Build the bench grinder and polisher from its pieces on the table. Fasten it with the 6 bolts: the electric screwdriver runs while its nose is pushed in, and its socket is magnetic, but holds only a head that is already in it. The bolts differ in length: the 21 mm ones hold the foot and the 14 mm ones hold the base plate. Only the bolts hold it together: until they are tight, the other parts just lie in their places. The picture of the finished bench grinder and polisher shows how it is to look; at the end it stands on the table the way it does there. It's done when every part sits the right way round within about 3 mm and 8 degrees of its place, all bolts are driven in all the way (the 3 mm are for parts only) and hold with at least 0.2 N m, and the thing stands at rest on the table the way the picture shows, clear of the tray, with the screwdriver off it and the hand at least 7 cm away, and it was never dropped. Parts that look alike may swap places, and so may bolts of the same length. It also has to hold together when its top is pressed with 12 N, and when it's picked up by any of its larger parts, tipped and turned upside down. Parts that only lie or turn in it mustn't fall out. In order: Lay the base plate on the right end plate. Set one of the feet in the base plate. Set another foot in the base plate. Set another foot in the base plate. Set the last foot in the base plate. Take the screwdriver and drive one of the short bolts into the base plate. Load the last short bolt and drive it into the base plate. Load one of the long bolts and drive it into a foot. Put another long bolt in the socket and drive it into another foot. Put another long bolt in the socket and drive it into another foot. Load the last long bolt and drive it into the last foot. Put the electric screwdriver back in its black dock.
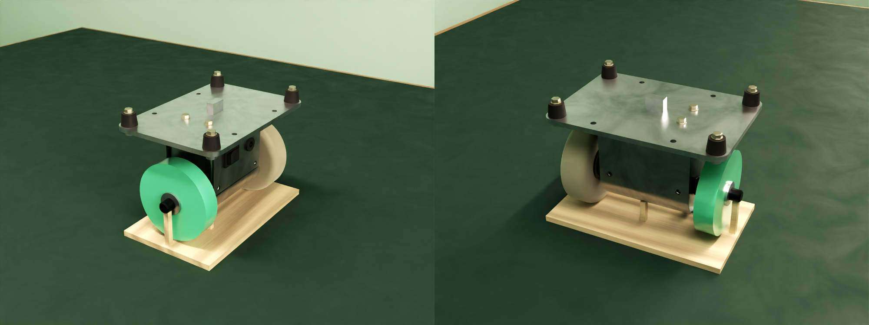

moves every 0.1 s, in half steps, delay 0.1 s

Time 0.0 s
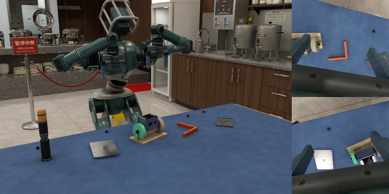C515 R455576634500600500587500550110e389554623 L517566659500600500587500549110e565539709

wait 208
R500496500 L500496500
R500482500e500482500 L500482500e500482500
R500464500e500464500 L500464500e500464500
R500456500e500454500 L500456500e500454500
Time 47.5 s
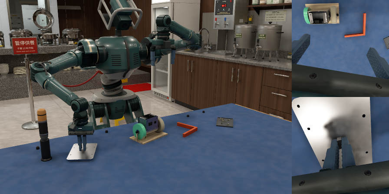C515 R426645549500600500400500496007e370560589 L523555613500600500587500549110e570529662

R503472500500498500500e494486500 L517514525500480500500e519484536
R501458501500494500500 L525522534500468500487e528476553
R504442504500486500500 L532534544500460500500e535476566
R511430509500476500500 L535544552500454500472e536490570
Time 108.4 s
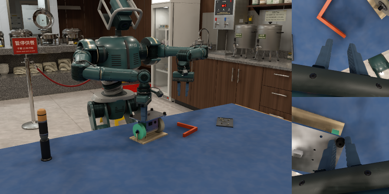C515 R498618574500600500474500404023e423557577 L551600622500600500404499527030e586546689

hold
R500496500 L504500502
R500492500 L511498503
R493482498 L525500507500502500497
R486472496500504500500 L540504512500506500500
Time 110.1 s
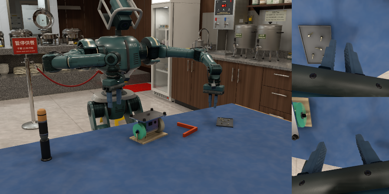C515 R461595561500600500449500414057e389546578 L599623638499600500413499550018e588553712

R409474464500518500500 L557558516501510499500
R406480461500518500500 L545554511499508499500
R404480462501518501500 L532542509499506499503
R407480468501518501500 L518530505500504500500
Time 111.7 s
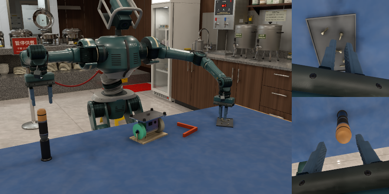C515 R390585534500600501413501450057e355544599 L614640643499600500418499558018e588558708

hold
hold
L500500500500500500503
hold
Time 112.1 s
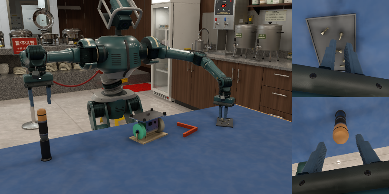C515 R389585534500600501413500450057e355544599 L614640643499600500418499558018e588558708

L500500500500500500497
hold
hold
hold
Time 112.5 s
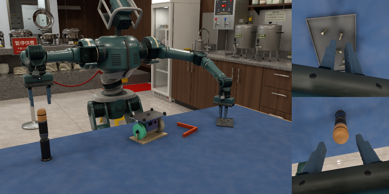C515 R389585534500600501413500450057e355544599 L614640643499600500418499558018e588558708

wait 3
L500500500500500500503
hold
L500500500500500500497
R500504500 L500502500500500500494
R500512500 L500508500
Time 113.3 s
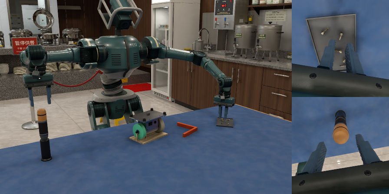C515 R389585534500600501413500450057e355544599 L614640643499600500418499558019e588558708

R499522501 L503516500500502500495
R499538501 L503524500
R499552499 L501530499
R499556499 L500526500
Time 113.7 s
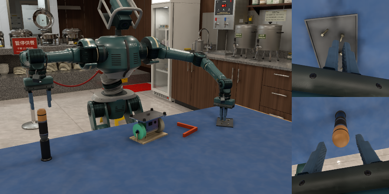C515 R389590534500600501413500450057e355545600 L615643643499600500419499559009e587560707

R499556499 L500518500
R500554500 L500510500
R501552499 L499506499
R501544499
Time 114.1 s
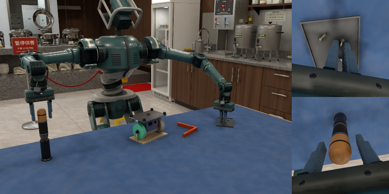C515 R388603534500600501413500450057e354547600 L615648643499600500419499559009e587562706

R500534500
R500522500
R500510500
hold
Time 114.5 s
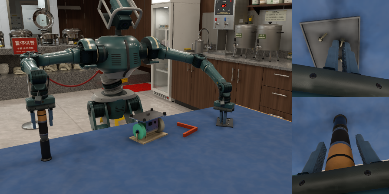C515 R389611534500600501413500450057e355548600 L614648643499600500419499558009e587562706

hold
R500500500500500500494 L500500500500500500497
hold
R500500500500500500494
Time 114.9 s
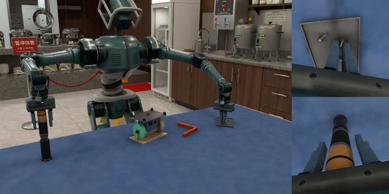C515 R389611534500600501413500450052e355549600 L614648643499600500419499559004e587562706

R500500500500500500494 L500500500500500500497
R500500500500500500494
R500500500500500500494
R500500500500500500494 L500500500500500500504
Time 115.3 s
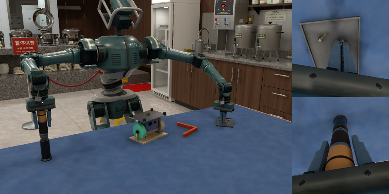C515 R389611534500600501413500450040e355549600 L614648643499600500419499559003e587562706

R500500500500500500494
R500500500500500500494
R500498500
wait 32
R500494500 L500498500
R500488500 L499492499500500503500
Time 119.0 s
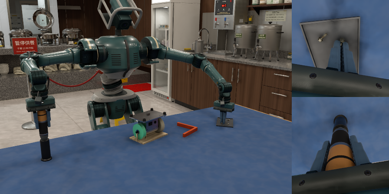C515 R389611534500600501413500450037e355549600 L614648643499600500419499559003e587562706

R500478500 L492480497500504506500
R499466501 L478468493502512511500
R499452501 L461456487503518521500
R499438499 L446446481504524529500
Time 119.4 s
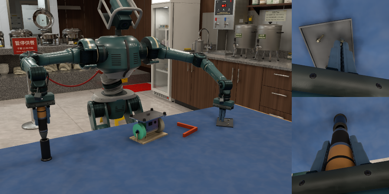C515 R388606534500600501413500450037e354548600 L611643642493600501423494563003e587560706

R501430499 L430444476505530536500
R504426502 L417444470503536543500
R511428506500502500500 L407446468500538545500
R521432511 L406448466496536547500
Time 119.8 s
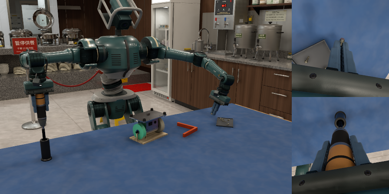C515 R389591534500600500413500450037e355546600 L595630636466594508445473579003e587559700

R534440520500502500500 L406450466495534548500
R551446530 L401452465493532549500
R565452536500504500500 L399454465489530550500
R577462541500504500500e514488485 L400456466486528550500
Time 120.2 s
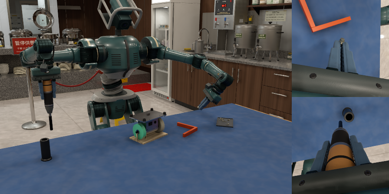C515 R398578539500600500412500452037e356544598 L573619628438577516480465591003e585561691

R585468544500504500500 L401456465484526552500
R587472546500504500500 L400458463482524551500
R585474544500504500500 L400466463482520551500
R584474549501504499500e533488473 L406474464480518550500
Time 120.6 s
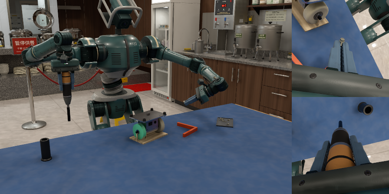C515 R416572549500600500411500455037e360542594 L551609619417551522511476596003e580566681

R584476549501506499500 L417484467482514546500
R588476547 L432492472484510539500
R590478546500504500500e550474469 L450500480486506529500
R588478545500504500500e550460474 L468504488490504519500
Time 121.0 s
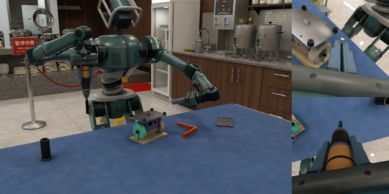C515 R435567560500600500409500458037e369540588 L534606612407525526525495597003e571575671

R587478543500504500500e555456478 L482504495495502512500e492508488
R587478546500504500500e559456479 L492502497
R587478546501506499500e563456481
R588480545
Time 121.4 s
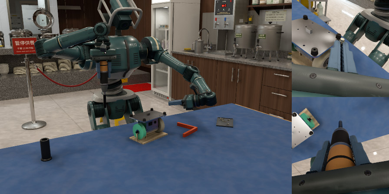C515 R454563570499600500408499461037e382531582 L531607611405519526527501596003e569577668

R588484545499504499500
R591486545499504499500
R591484545500504500500e585472493
R588484545500504500500
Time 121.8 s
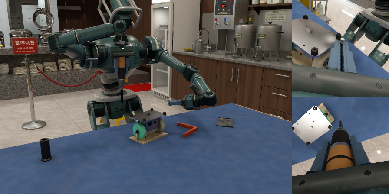C515 R474560580500600500407500464037e399525579 L531607611405519526527500596003e569577668

R588484545500506500500
R588484545
R588486545499504499500
R588488545499506499500
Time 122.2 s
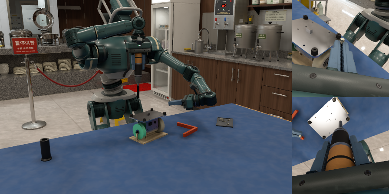C515 R493557590499600500405499468037e419519580 L531607611405519526527501596003e569577668

R590490546
R588490547501504499500
R585494547
R583502544499504499500
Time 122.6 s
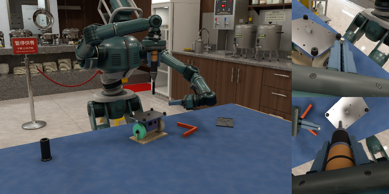C515 R513555601499600501404500471037e439516586 L531607611405519526527501596003e569577668

R576510540499504499500
R562510533500504500500
R544510525
R529510514 L499500501
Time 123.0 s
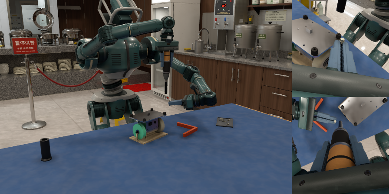C515 R528557609499600500403499474037e455516595 L531607611405519526527501596003e569577668

R517508507
hold
R500498500499502499500
hold
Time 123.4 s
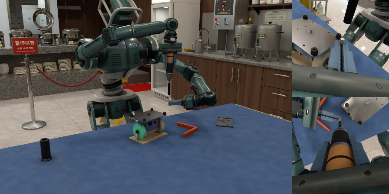C515 R531559611499600500403499474037e459517598 L531607611405519526527501596003e569577668

R499496499500500500500
hold
hold
hold
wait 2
